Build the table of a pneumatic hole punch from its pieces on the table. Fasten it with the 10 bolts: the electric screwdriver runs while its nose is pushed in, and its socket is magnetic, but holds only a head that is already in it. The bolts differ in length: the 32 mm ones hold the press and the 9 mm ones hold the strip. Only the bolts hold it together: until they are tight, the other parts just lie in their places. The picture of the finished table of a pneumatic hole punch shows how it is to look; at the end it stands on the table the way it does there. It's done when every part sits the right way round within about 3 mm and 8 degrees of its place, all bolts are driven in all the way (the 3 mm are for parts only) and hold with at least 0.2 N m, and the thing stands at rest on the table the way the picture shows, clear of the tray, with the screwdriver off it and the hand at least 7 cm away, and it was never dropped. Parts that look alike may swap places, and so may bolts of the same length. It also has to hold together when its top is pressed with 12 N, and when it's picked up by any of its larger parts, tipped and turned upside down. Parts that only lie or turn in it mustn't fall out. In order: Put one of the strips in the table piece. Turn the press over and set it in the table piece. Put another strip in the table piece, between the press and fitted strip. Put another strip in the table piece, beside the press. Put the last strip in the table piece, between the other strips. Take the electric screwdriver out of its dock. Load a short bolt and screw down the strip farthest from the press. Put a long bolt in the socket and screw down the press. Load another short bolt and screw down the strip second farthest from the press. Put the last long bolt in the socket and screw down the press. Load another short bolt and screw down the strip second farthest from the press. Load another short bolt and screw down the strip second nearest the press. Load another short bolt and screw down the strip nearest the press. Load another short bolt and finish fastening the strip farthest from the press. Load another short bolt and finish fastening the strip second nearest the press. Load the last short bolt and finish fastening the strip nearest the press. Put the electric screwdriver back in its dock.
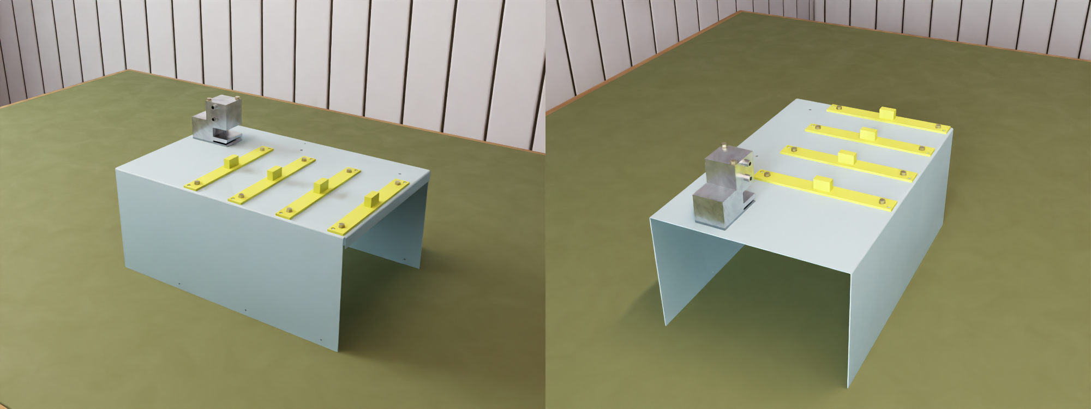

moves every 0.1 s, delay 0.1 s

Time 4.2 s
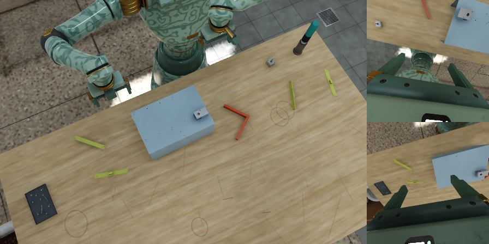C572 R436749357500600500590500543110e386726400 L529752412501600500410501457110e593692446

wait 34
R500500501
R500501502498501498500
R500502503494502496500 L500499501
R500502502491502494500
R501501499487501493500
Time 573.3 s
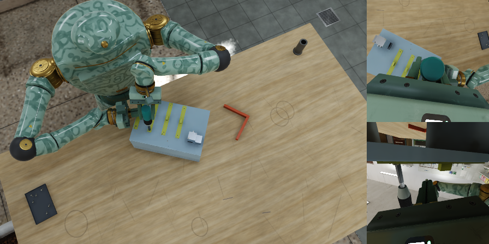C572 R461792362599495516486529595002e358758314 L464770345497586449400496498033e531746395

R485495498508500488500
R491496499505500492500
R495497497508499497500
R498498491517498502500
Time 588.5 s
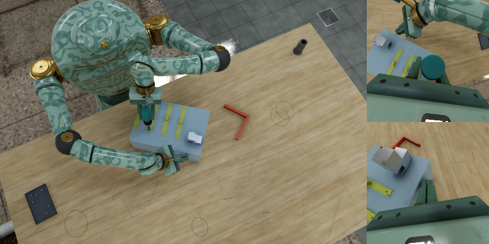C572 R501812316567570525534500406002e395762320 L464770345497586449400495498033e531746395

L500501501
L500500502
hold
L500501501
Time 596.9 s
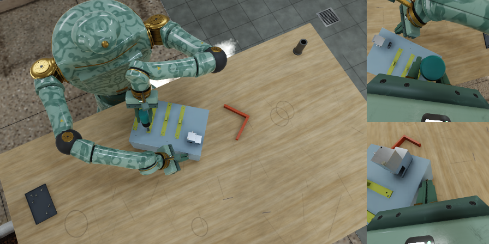C572 R501812316566571525535500406002e395762320 L462771343500589455400499498033e527743392

L497500499
hold
hold
hold
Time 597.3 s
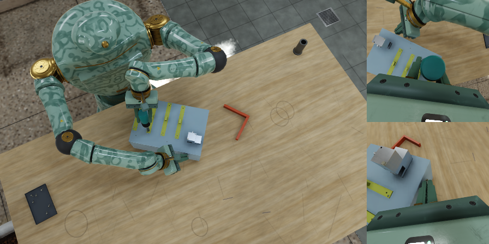C572 R501812316566571525535500406002e395762320 L462770342500589455400499498033e526742392

hold
hold
hold
hold
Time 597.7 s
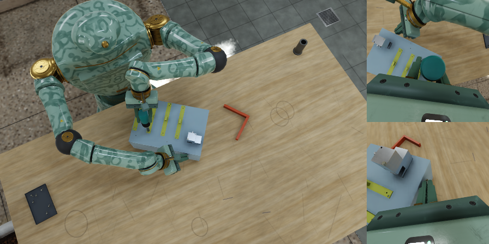C572 R501812316566571525535500406002e395762320 L462770342500589455400499498033e526742392

hold
hold
hold
hold
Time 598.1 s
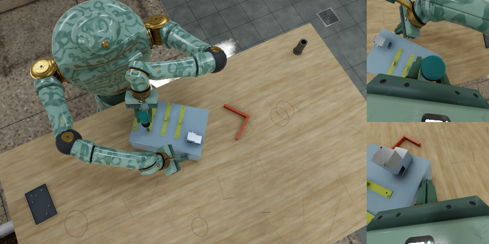C572 R501812316566571525535500406002e395762320 L462770342500589455400499498033e526742392

hold
hold
hold
hold
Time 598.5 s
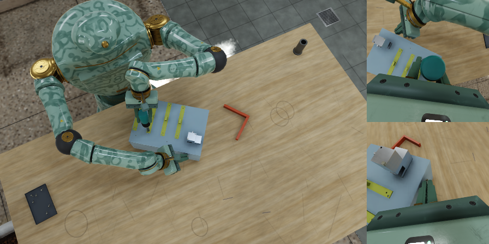C572 R501812316566571525535500406002e395762320 L462770342500589455400499498033e526742392

hold
hold
hold
hold
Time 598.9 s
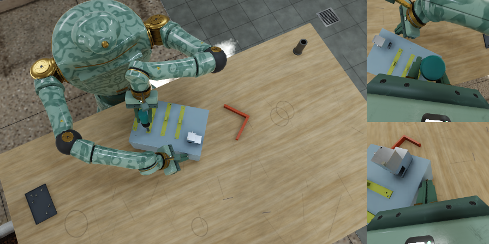C572 R501812316566571525535500406002e395762320 L462770342500589454400499498033e526742392

hold
hold
hold
hold
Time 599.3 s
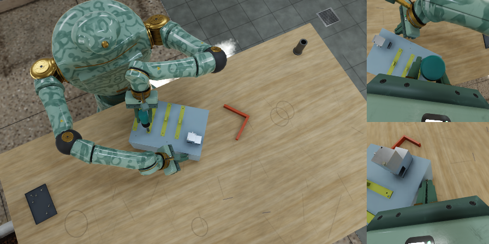C572 R501812316566571525535500406002e395762320 L462770342500589454400499498033e526742392

L498502500
hold
hold
hold
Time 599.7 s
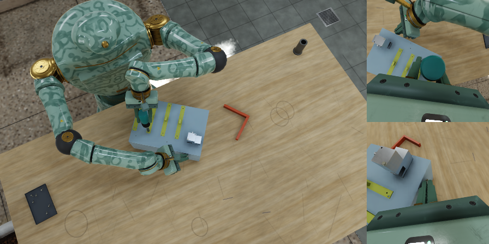C572 R501812316566571525535500406002e395762320 L462770342500589455400499498033e526742392

hold
hold
hold
hold
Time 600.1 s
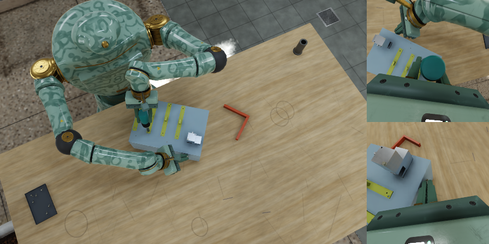C572 R501812316566571525535500406002e395762320 L462770342500589455400499497033e526742392

hold
hold
hold
hold
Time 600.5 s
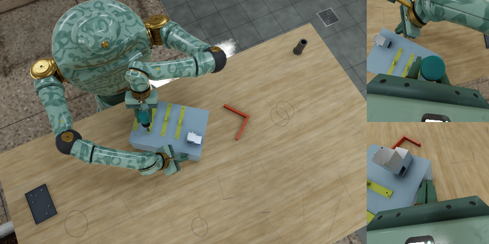C572 R501812316566571525535500406002e395762320 L462770342501589455400499497033e526742392

hold
hold
hold
hold
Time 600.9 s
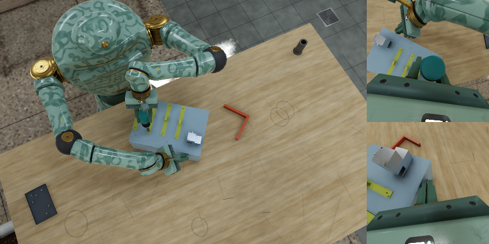C572 R501812316566571525535500406002e395762320 L462770342500589455400499497033e526742392

L499501499500501499500
L500501499500500500500
L501501499500500501500
L501501499499500501500
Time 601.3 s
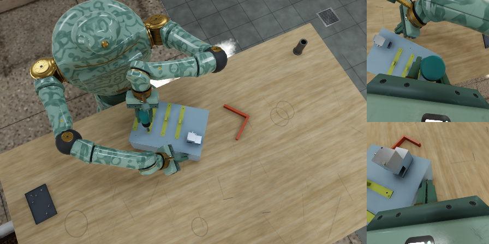C572 R501812316566571525535500406002e395762320 L462770343498589455400497498033e527743393

L502501499499500502500
L502501498499500502500
hold
L499502498
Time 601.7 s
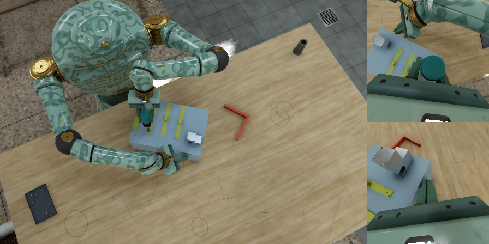C572 R501812316566571525535500406002e395762320 L463770343496589454400495498033e529744394

hold
L500500499
L500500499e500505497
hold
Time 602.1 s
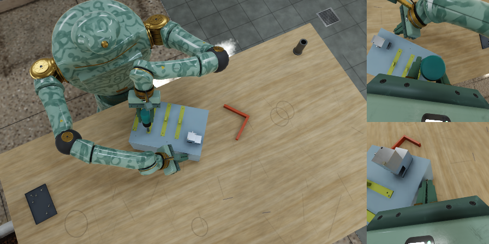C572 R501812316566571525535500406002e395762320 L463770343496588453400495498033e529745393

hold
hold
L500501499501500500500
hold
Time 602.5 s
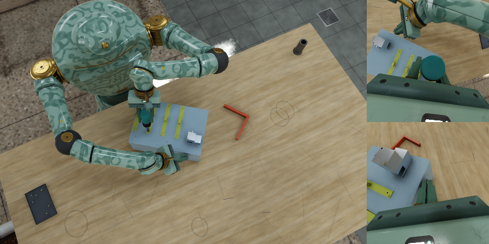C572 R501812316566571525535500406002e395762320 L463770342496588453400495498033e529746393

hold
hold
hold
hold
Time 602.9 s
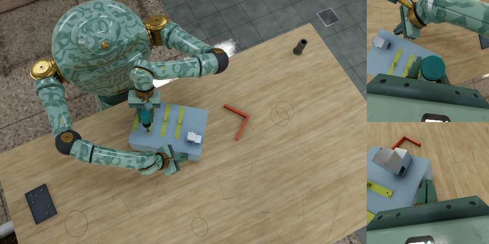C572 R501812316566571525535500406002e395762320 L463770342496588453400494498033e529746393

hold
hold
hold
hold
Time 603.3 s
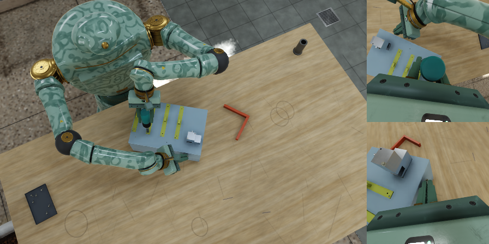C572 R501812316566571525535500406002e395762320 L463770342496588453400494498033e529746393

hold
hold
hold
hold
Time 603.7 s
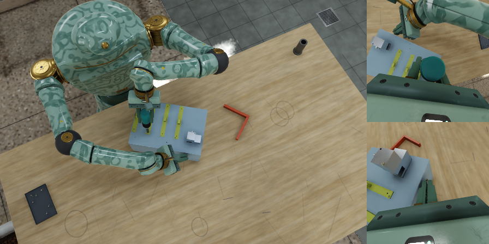C572 R501812316566571525535500406002e395762320 L463770342495588452400494498033e529746393

hold
L500500500
L499498501499500499500
L498497502498500499500
